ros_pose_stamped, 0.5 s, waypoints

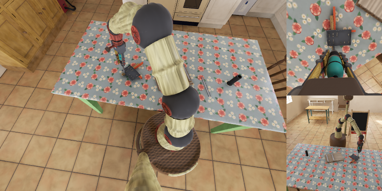R 645 146 934, -3 4 -100, -91 -41 1, 34. Base. Camera 36 175 1622, 38 -13 -91, -31 -95 0
pose: {position: {x: 0.6448, y: 0.1464, z: 0.9344}, orientation: {x: -0.838, y: 0.545, z: 0.025, w: 0.008}}
gripper: {position: 0.0344}
base: {forward: 0.0000, left: 0.0000, turn_left: 0.000}

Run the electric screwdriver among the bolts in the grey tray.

pose: {position: {x: 0.6435, y: 0.1490, z: 0.9344}, orientation: {x: -0.838, y: 0.545, z: 0.024, w: 0.007}}
gripper: {position: 0.0004}
base: {forward: -0.0004, left: -0.0007, turn_left: 0.000}
